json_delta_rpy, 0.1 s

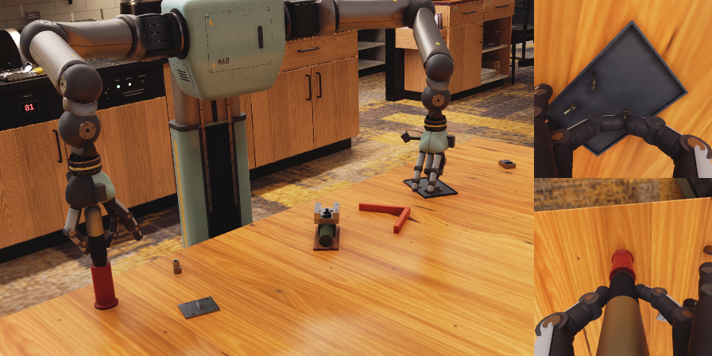R 526 -559 135, 0 0 -100, -18 98 0, 25, tips 0 -23 144, 23 87 141, 0 20 146, -23 78 145. L 440 418 21, 0 0 -100, -41 91 0, 0, tips 0 10 129, 23 -83 143, 0 -5 131, -23 -82 143. Base. Camera 1766 -872 660, -82 47 -32, 51 86 -6

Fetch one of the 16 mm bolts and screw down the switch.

{"right": {"position": {"x": 0.2, "y": 0.0, "z": 7.0}, "grip": 0.08}, "left": {"position": {"x": -0.6, "y": -0.8, "z": 4.0}, "rotation": {"roll": -0.4, "pitch": -0.2, "yaw": 0.5}}}
